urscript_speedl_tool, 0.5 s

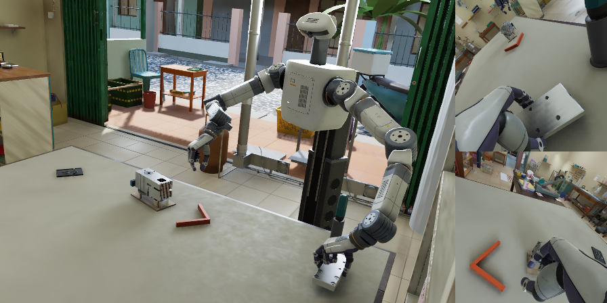R -65 606 1476, 7 97 -23, -88 -5 -47, 9, tips 15 30 124, 15 65 125, 6 44 74, -10 40 66, -21 39 59. L 392 730 1040, 0 100 0, 85 0 -53, 60, tips 15 -10 124, 24 -85 125, 7 -85 125, -10 -43 56, -22 -42 51. Base. Camera 778, 3 34 94, 100 -9 0

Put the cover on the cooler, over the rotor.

speedl(in_tool([0.000, 0.000, 0.000, 0.00, 0.00, 0.00]), a=5) # right
rq_move(231) # right
set_thumb([0.000, 0.000, 0.000]) # right
set_index([0.000, 0.000, 0.000]) # right
set_middle([0.000, 0.000, 0.000]) # right
set_ring([0.000, 0.000, 0.000]) # right
set_little([0.000, 0.000, 0.000]) # right
speedl(in_tool([0.000, 0.001, -0.172, 0.00, 0.00, 0.00]), a=5) # left
rq_move(136) # left
set_thumb([0.000, 0.000, 0.000]) # left
set_index([0.000, 0.000, 0.000]) # left
set_middle([0.000, 0.000, 0.000]) # left
set_ring([0.000, 0.000, 0.000]) # left
set_little([0.000, 0.000, 0.000]) # left
set_base([0.000, 0.000, 0.000])
